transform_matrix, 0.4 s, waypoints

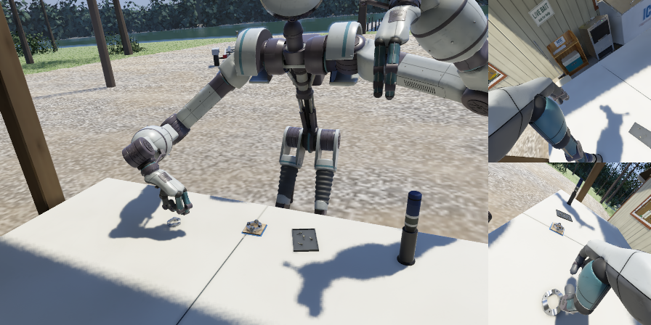R 647 -266 57, 0 1 -100, 17 99 1, 14, tips 24 34 133, 26 82 135, 8 54 93. L 591 377 508, 0 0 -100, -100 0 0, 119, tips 21 14 152, 30 -130 154, 6 -130 154. Base. Camera 1448 436 675, -81 -43 -39, -43 90 -8
right matrix: -0.986 0.166 0.002 0.647 0.166 0.986 0.006 -0.266 -0.001 0.007 -1.000 0.057; gripper: 0.014; thumb: 0.024 0.034 0.133; index: 0.026 0.082 0.135; middle: 0.008 0.054 0.093
left matrix: 0.000 -1.000 -0.003 0.591 -1.000 0.000 0.001 0.377 -0.001 0.003 -1.000 0.508; gripper: 0.119; thumb: 0.021 0.014 0.152; index: 0.030 -0.130 0.154; middle: 0.006 -0.130 0.154
base: 0.000 0.000 0.000

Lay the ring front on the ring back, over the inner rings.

right matrix: -0.985 0.172 0.005 0.651 0.172 0.985 0.001 -0.281 -0.004 0.002 -1.000 0.036; gripper: 0.009; thumb: 0.025 0.037 0.131; index: 0.027 0.074 0.133; middle: 0.009 0.054 0.089
left matrix: 0.000 -1.000 -0.003 0.591 -1.000 0.000 0.002 0.377 -0.002 0.003 -1.000 0.508
